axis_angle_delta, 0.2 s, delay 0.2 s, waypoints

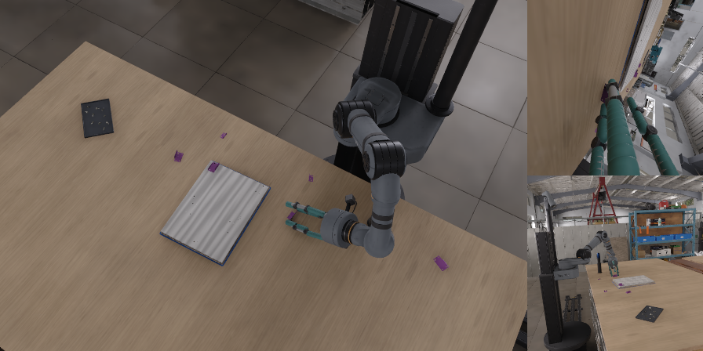R 478 -50 34, -8 -88 -47, 84 -32 45, 50. Base. Camera 1207 264 1475, -46 -27 -84, -52 85 2

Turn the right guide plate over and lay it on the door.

position: 0.0 0.4 -0.3; rotation: 1.00 -0.03 0.00 8.5; gripper: 4.8
base: 0.0 0.0 0.0
